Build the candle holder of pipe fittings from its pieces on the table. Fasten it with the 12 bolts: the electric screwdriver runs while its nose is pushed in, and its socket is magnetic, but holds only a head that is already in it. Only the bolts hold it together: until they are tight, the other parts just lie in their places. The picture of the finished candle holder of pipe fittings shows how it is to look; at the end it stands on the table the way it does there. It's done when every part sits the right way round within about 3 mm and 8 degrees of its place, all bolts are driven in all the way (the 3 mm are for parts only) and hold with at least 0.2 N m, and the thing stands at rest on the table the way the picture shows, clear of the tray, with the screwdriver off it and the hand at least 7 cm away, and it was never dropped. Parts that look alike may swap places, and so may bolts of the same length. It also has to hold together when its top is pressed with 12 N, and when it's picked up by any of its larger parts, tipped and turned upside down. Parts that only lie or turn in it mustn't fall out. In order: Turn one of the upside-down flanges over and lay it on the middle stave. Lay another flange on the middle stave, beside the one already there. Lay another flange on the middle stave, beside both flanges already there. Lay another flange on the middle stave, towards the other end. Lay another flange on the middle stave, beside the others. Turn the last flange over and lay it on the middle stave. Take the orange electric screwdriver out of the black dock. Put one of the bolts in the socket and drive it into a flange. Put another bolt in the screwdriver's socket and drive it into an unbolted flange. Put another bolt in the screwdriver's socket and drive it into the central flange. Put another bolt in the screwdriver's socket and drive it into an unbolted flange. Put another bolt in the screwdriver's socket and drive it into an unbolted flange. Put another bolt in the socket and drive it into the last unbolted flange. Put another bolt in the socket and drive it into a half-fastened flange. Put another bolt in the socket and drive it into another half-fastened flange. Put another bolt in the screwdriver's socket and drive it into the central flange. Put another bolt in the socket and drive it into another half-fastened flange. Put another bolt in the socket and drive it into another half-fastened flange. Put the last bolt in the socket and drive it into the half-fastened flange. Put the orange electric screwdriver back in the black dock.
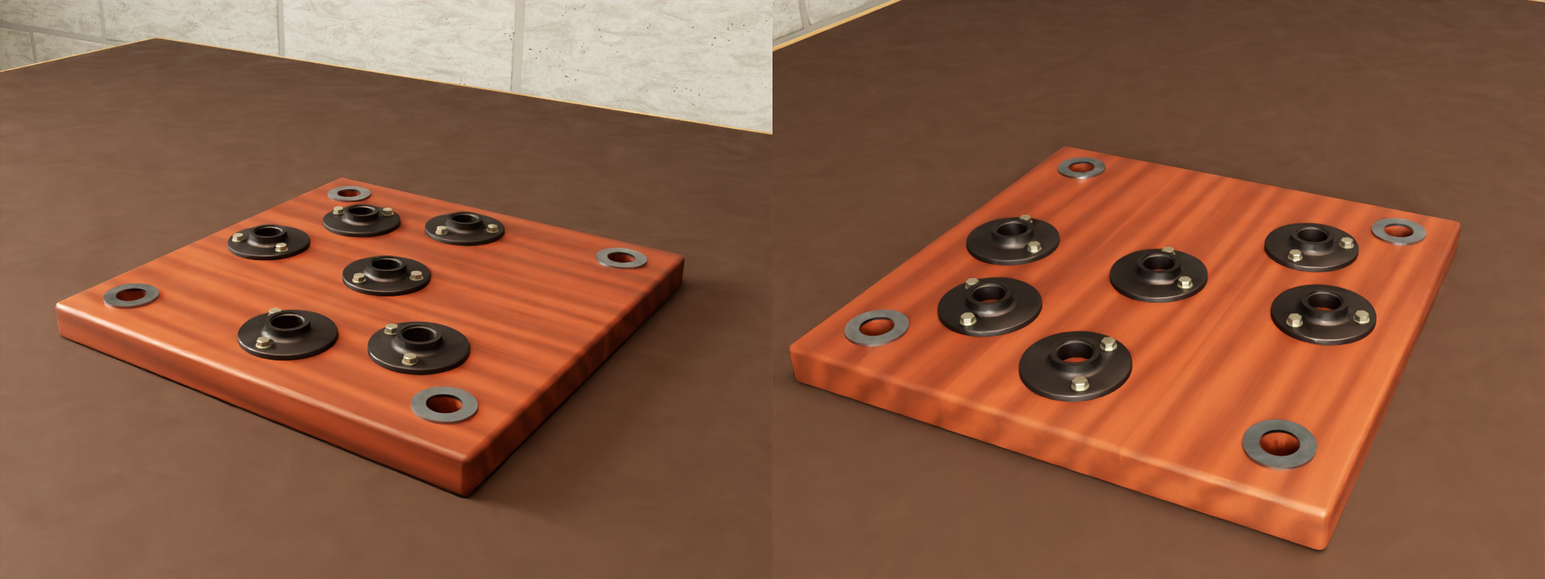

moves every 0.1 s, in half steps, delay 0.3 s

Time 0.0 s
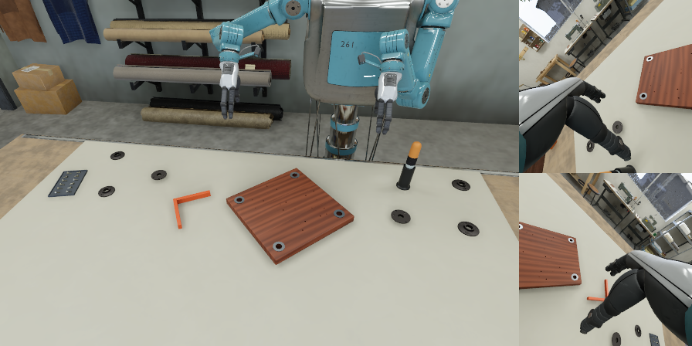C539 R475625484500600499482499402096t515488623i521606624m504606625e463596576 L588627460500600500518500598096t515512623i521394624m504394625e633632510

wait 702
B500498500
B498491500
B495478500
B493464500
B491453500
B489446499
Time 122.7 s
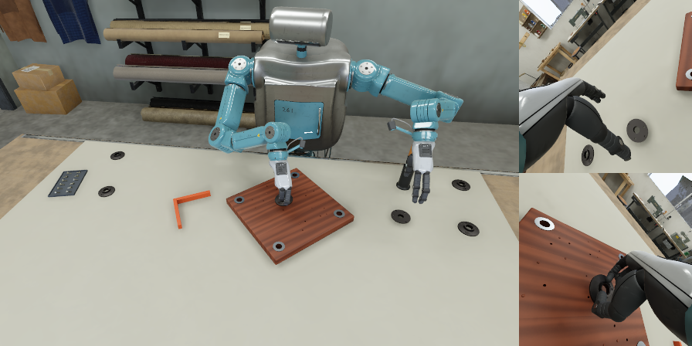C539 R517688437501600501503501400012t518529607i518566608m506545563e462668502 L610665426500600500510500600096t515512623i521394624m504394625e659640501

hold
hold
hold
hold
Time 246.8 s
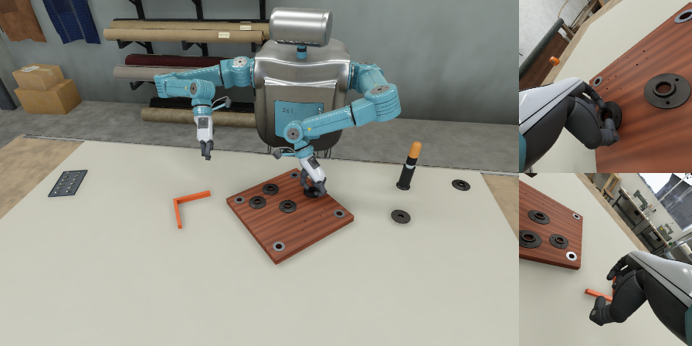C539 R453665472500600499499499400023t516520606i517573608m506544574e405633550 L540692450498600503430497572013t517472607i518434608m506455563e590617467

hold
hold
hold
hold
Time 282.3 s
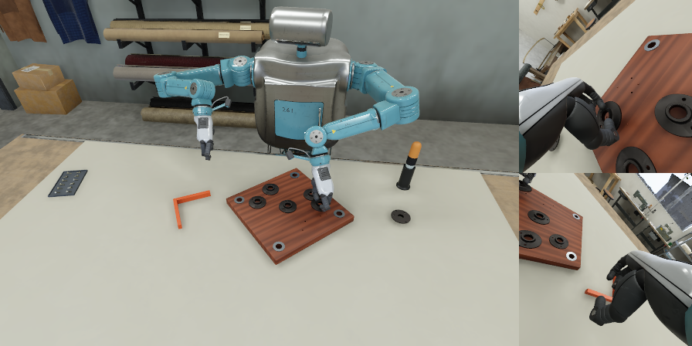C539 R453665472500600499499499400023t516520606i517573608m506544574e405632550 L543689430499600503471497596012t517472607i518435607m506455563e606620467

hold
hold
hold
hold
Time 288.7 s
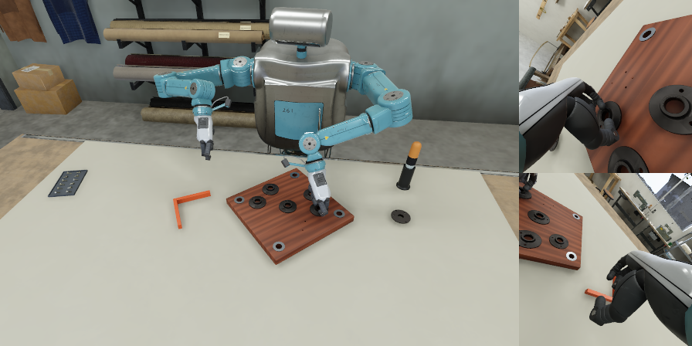C539 R453665472500600499499499400023t516520606i517573608m506544574e405633550 L543693430508600504470499596012t517472607i518435607m506455563e600621466

L500504500
hold
L500500500
Lt501495498
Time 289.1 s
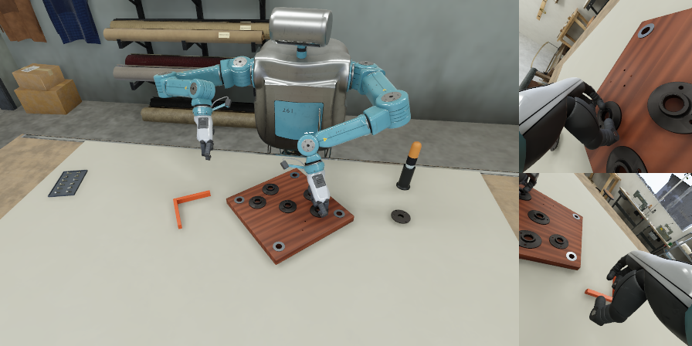C539 R453665472500600499499499400023t516520606i517573608m506544574e405633550 L543694430510599504470499595012t517472607i518435607m506455563e599622466

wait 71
Lt501495499i500505498
Lt500498500i500502499
Lt500501500i500499500
hold
Lt500502500i500498500
Lt500505500i500495500m500501503
Lt499507500i499493500m500500506
Lm500500506
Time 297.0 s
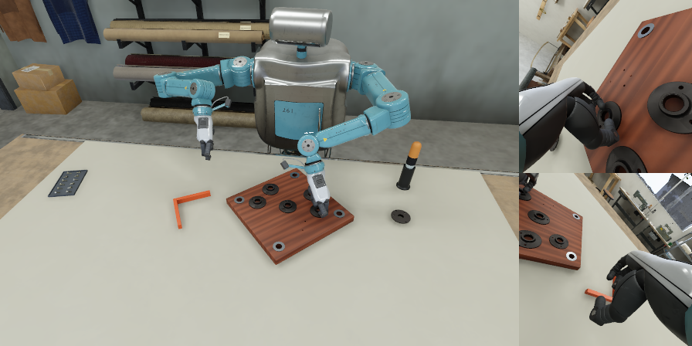C539 R453665472500600499499499400023t516520606i517573608m506544574e405633550 L543694430510599504470499596013t517473607i518434607m506455563e599622466

Lm500500506
Lt500501500m500500505
Lm500501505
L500498500
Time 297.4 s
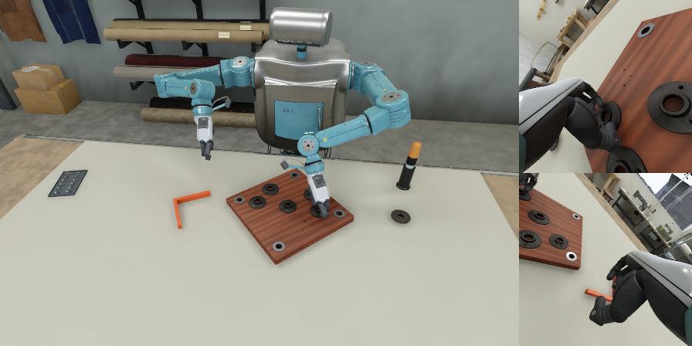C539 R453665472500600499499499400023t516520606i517573608m506544574e405633550 L543694430510599504470499595023t516479607i517427608m506456569e599622466

L500496500
L500486500
L502476501500502500500
L510460503499504502500
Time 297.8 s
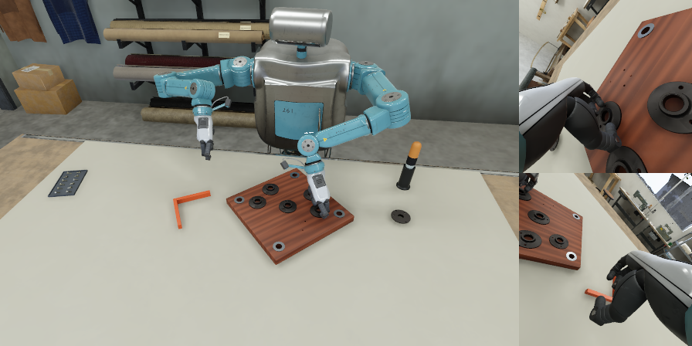C539 R453665472500600499499499400023t516520606i517573608m506544574e405633550 L543694430510599504470499596023t517480607i517427608m506457574e599622466

L522446505499508504500
L535432509498512508500
L544424514497516510500e581456523
L553422517497520510500
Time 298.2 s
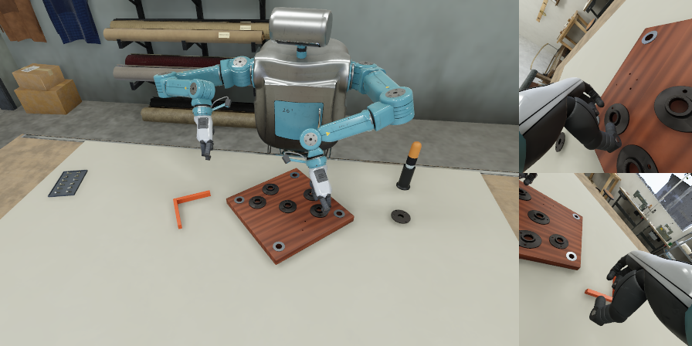C539 R453665472501600499499499400023t516520606i517573608m506544574e405633550 L544688431509600504473499596023t517480607i517427608m506457574e602620466

L561424519498522508500
L569432520501524504500
L574436517501526503500
L580438519501526503500
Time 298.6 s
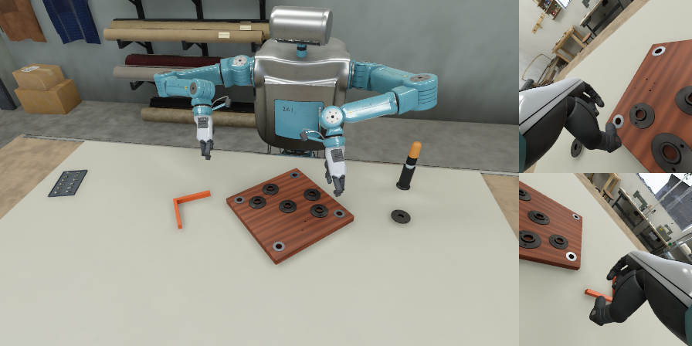C539 R453665472501600499499499400023t516520606i517573608m506544574e405632551 L555671433502600500485500599023t517480607i517427608m506457574e618611471

L582440519500528500500
L580444519500528500500
L576446517502526501500
L566454516503522499500
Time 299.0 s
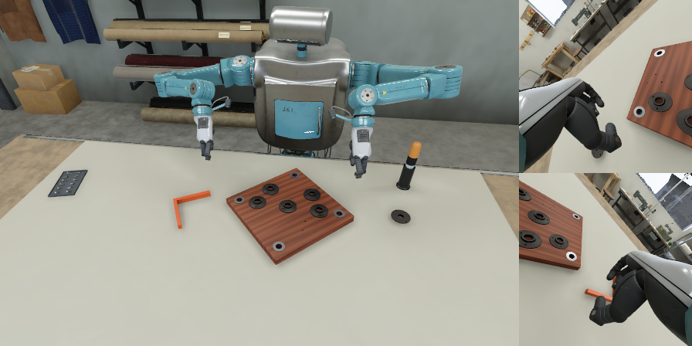C539 R453665472501600499499499400023t516520606i517573608m506544574e405632551 L571657437500600500505500600023t517480607i517427608m506457574e640608482

L554464515501518498500
L535476509500512500500
L518488503500506500500
L508496500
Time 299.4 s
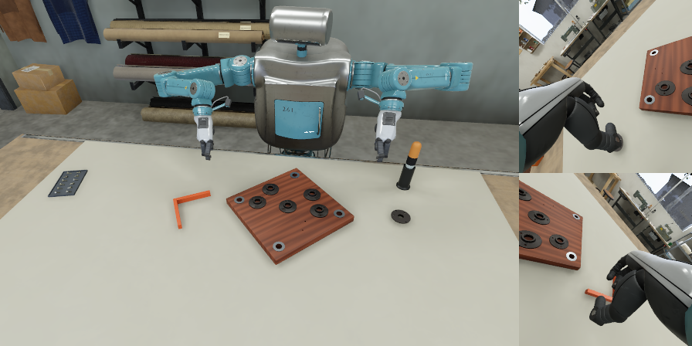C539 R453665472501600499499499400023t516520606i517573608m506544574e405632551 L586647441500600500523500597023t517480607i517427608m506457574e656610496

hold
hold
hold
hold
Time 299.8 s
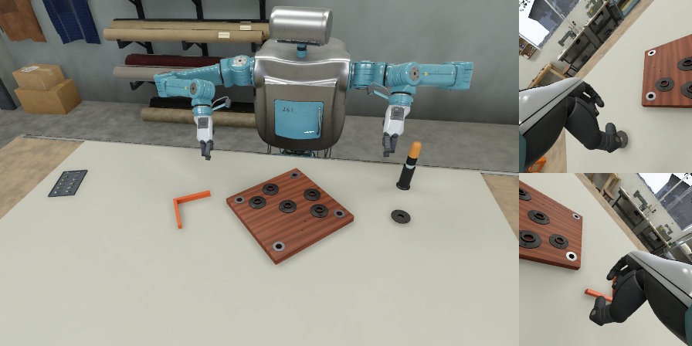C539 R453665472501600499499499400023t516520606i517573608m506544574e405632551 L590644442500600500527500596023t517480607i517427608m506457574e659612501

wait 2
B500501500
B500507500
L500500500 B500516500
B500527500
B500536500
B500545500
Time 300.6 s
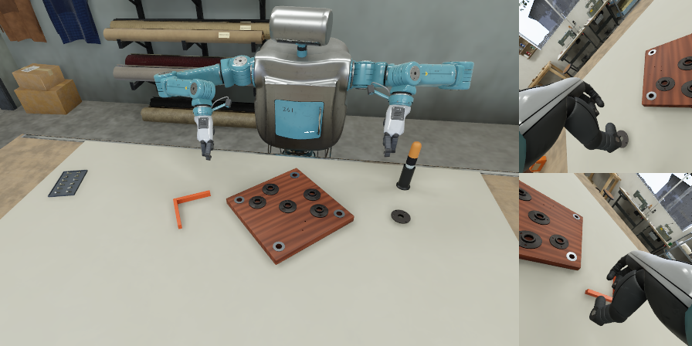C539 R453665472501600499499499400023t516520606i517573608m506544574e406632550 L591644441500600500527500596023t517480607i517427608m506457574e660612500

B500552500
B500557500
B500561500
B500564500
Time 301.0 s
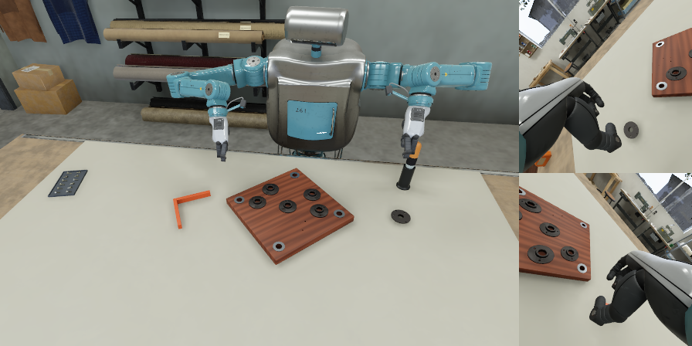C539 R469665469501600499499499400023t516520606i517573608m506544574e421632548 L606644439500600500527500596023t517480607i517427608m506457574e675612497

B500566500
B500566500
B500564500
B500560500
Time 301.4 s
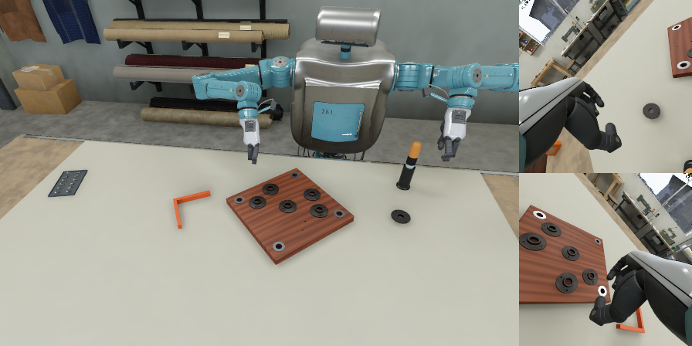C539 R495665464501600499499499400023t516520606i517573608m506544574e447632543 L633644434500600500527500596023t517480607i517427608m506457574e702612493

B500555500
B500549500
B500542500
B500533500
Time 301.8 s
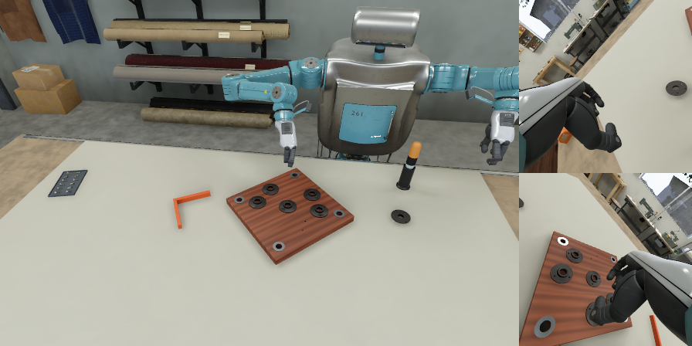C539 R524665459500600499499499400023t516520606i517573608m506544574e476632537 L661644428500600500527500596023t517480607i517427608m506457574e730612487

B500523500
B500514500
hold
hold
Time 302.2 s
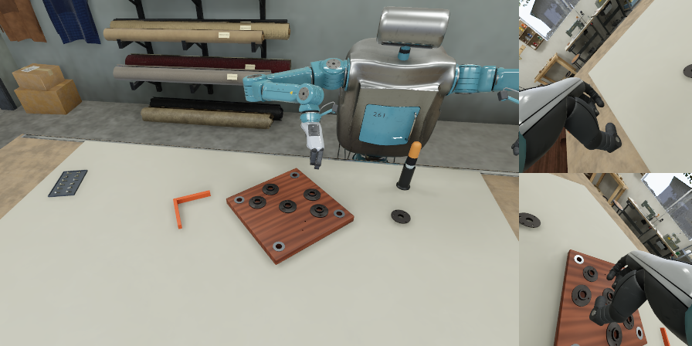C539 R543665456500600499499499400023t516520606i517573608m506544574e495632534 L680644425500600500527500596023t517480607i517427608m506457574e749612484

hold
hold
hold
hold
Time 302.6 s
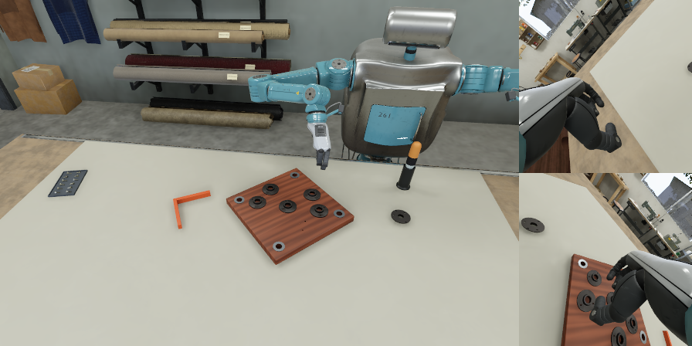C539 R546665455500600499499499400023t516520606i517573608m506544574e498632533 L684644424500600500527500596023t517480607i517427608m506457574e753612483

hold
hold
hold
hold
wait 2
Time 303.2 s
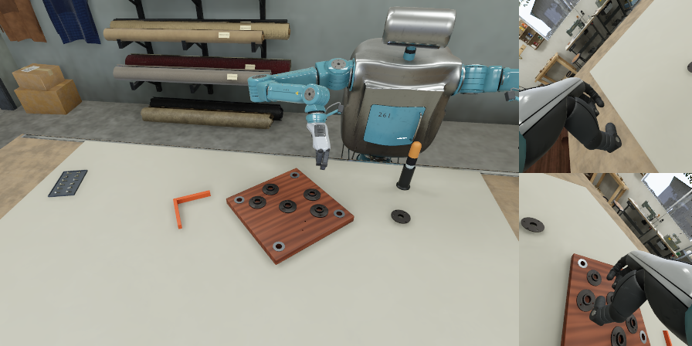C539 R546665455500600499499499400023t516520606i517573608m506544574e498632533 L684644424500600500527500596023t517480607i517427608m506457574e752612483

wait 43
Rt500499503i499503505
Rt501492512i498512514
Rt501480517i498524516
Rt500472513i500526510
Rt501476506i501516504
Rt499487501i501509500
Rt498494499
hold
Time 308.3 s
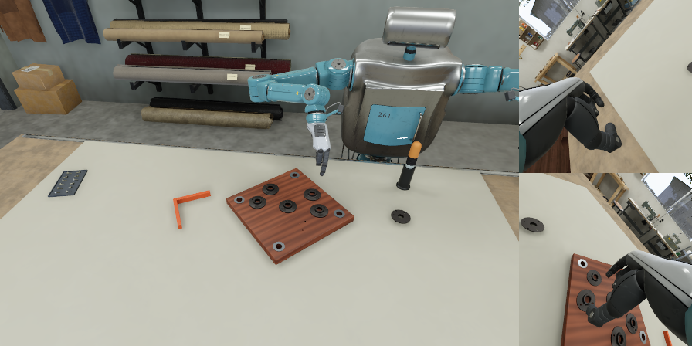C539 R546665455500600499499499400053t517502623i514597624m506544574e498632533 L684644424500600500527500596023t517480607i517427608m506457574e752612483

hold
hold
hold
hold
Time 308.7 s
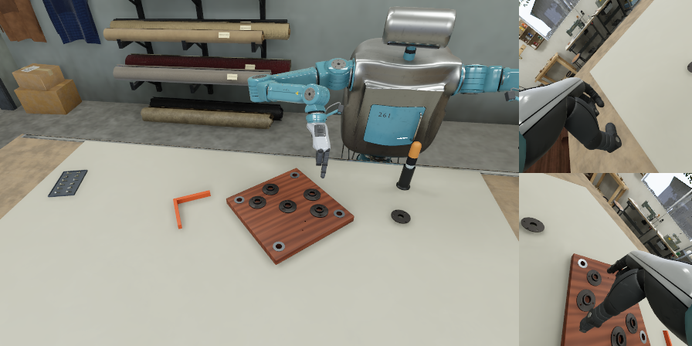C539 R546665455500600499499499400070t516489623i515604624m506544574e498632533 L684644424500600500527500596023t517480607i517427608m506457574e752612483

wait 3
R504502499500498500500
R510504495501496498500
R525508487501490496500
R542514480499482496500t500506502i500497501
R563520472500472494500t500512501i500492501
R578522466500466492500t500516501i500487501
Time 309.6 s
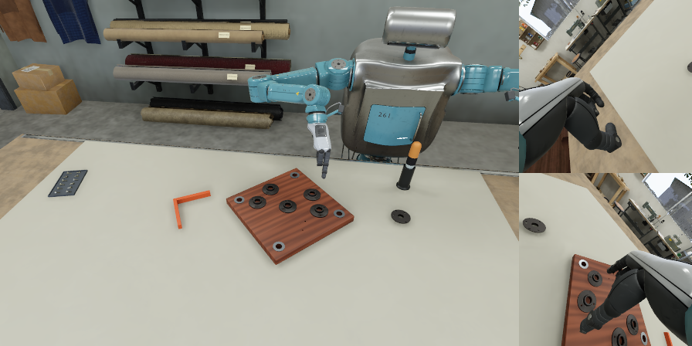C539 R547665455501600499500499400071t515488623i515604624m506544574e498632533 L684644424500600500527500596023t517480607i517427608m506457574e752612483

R586524460503464490500
R590526459503462490500t500503500
R591528457503462490500t500503500i500503499
R589528457503462490500t500501500i500499500e547522429
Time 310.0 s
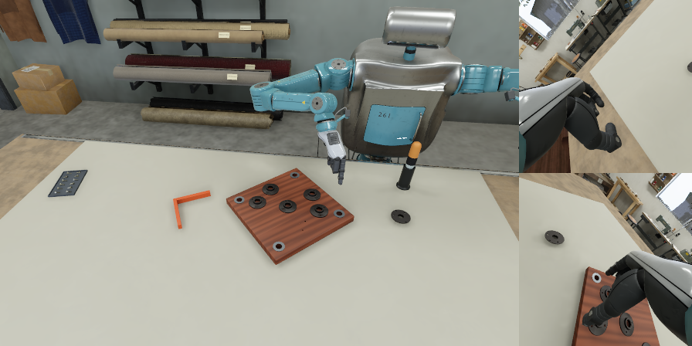C539 R560669449506600500519499402056t515499625i515595627m506544574e501637522 L684644424500600500527500596023t517480607i517427608m506457574e752612483

R588526458503462490500i500499500
R589524457503462490500
R591528457505462491500
R588530458506462494500
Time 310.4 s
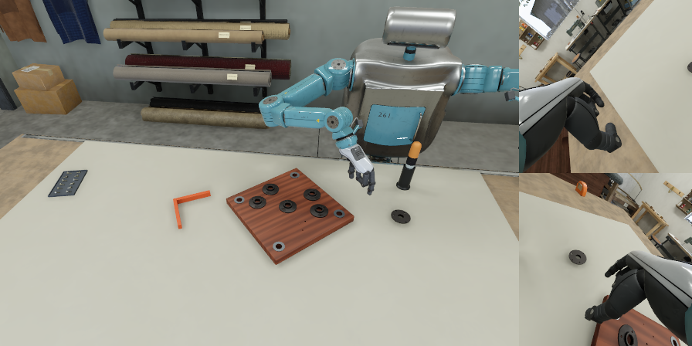C539 R579675440511599506546500411048t515504625i515592626m506544574e510643506 L684644424500600500527500596023t517480607i517427608m506457574e752612483

R580532464504466493500
R568534469504472493500
R549532478503480497500
R532528485501486498500
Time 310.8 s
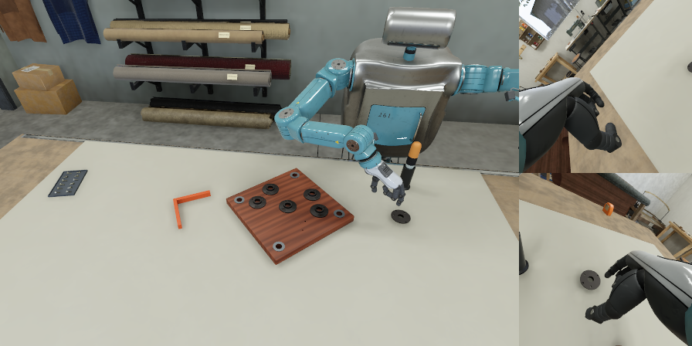C539 R598681430515598514569500428047t515505624i515589626m506544574e526648491 L684644424500600500527500596023t517480607i517427608m506457574e752612483

R515520492
R505512497500498500500
hold
hold
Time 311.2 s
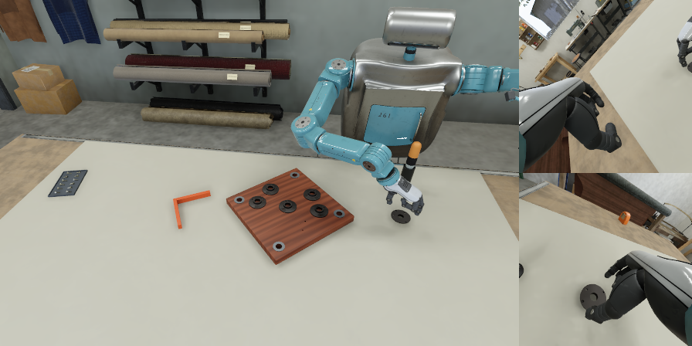C539 R610688425515597519580499441047t515505624i515589626m506544574e538651484 L684644424500600500527500596023t517480607i517427608m506457574e752612483

hold
hold
hold
hold
hold
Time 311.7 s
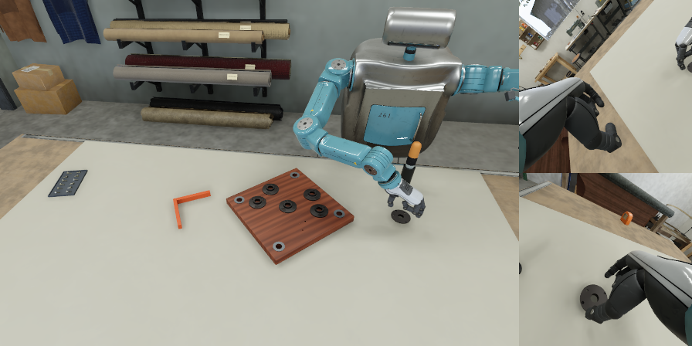C539 R610689425515597519581499441047t515505624i515589626m506544574e539652483 L684644424500600500527500596023t517480607i517427608m506457574e752612483

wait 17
R500502500501500498500
R498504499506500495500
R497508497514500490500
R497512497522500484500
R493518496529500480500
R493520496534500477500
